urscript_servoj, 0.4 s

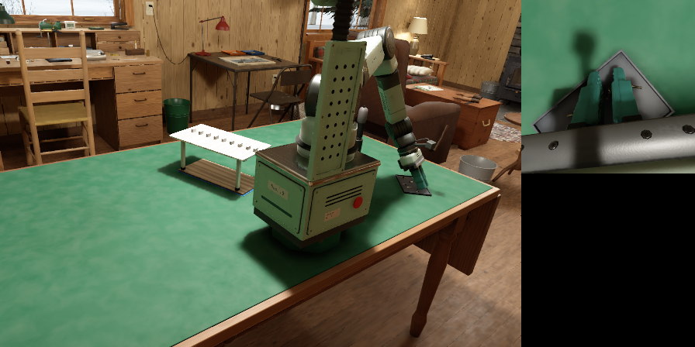R joints 64 68 -20 93 -40 27 -51, -20 -555 784, -55 -16 -82, -29 96 0, 15. Camera -661 738 1392, 69 -58 -42, -61 -79 8
servoj([1.1167, 1.1894, -0.3426, 1.6231, -0.6962, 0.4695, -0.8938])
rq_move(214)

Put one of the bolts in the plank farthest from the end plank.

servoj([1.1196, 1.1344, -0.3381, 1.6523, -0.6960, 0.4894, -0.9171])
rq_move(179)
